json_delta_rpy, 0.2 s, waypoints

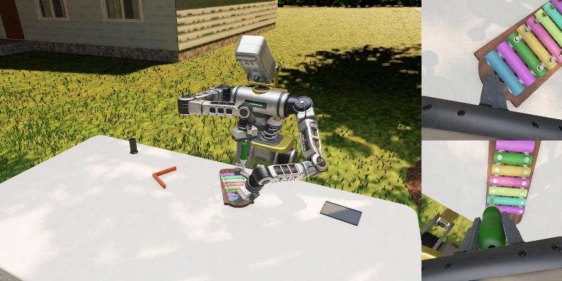R 291 33 156, 0 0 -100, 81 -59 0, 36. L 483 114 29, -12 -52 -85, -97 23 0, 0. Base. Camera 1456 612 835, -75 -50 -43, -54 84 -2

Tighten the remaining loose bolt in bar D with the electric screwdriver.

{"right": {"position": {"x": 1.0, "y": -1.0, "z": 3.0}, "rotation": {"roll": -0.3, "pitch": 0.1, "yaw": 0.0}, "grip": 0.24}, "left": {"position": {"x": -0.4, "y": 0.3, "z": -3.9}, "rotation": {"roll": 0.3, "pitch": 0.2, "yaw": 0.0}}}
